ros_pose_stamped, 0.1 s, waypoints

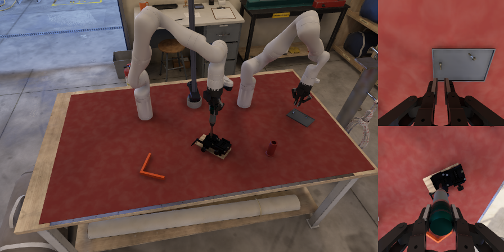R 376 22 277, 1 2 -100, 94 34 2, 33. L 208 617 92, 7 -10 -99, 85 53 0, 12. Camera 1264 -256 1093, -69 12 -71, 17 98 0
right_pose: {position: {x: 0.3760, y: 0.0217, z: 0.2769}, orientation: {x: 0.574, y: 0.819, z: 0.010, w: 0.001}}
right_gripper: {position: 0.0334}
left_pose: {position: {x: 0.2083, y: 0.6168, z: 0.0923}, orientation: {x: 0.483, y: 0.873, z: -0.029, w: 0.055}}
left_gripper: {position: 0.0120}

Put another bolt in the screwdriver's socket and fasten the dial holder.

right_pose: {position: {x: 0.3760, y: 0.0215, z: 0.2728}, orientation: {x: 0.574, y: 0.819, z: 0.011, w: 0.001}}
right_gripper: {position: 0.0003}
left_pose: {position: {x: 0.2088, y: 0.6165, z: 0.0931}, orientation: {x: 0.484, y: 0.873, z: -0.030, w: 0.056}}
